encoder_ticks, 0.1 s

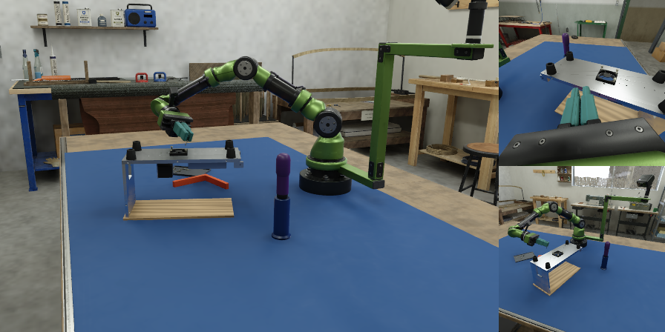R joints 33 53 4 66 -7 145 -22, 440 -75 191, -14 95 -28, 96 20 20, 6. Camera 768 1223 473, -36 -89 -27, -93 38 1
2428,2653,2098,2802,1972,3702,1803,6

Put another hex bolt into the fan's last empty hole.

2400,2644,2082,2850,2064,3716,1846,6
